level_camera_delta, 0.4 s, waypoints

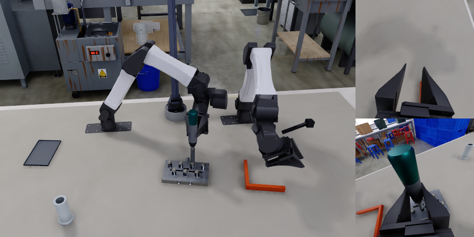R 41 666 849, -21 37 -90, -97 1 23, 30. L 400 740 790, 59 79 -14, -23 0 -97, 40. Camera 847, -1 58 81, 100 1 0

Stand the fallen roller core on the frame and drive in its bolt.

R500502500500500500490 L500500500500500500499
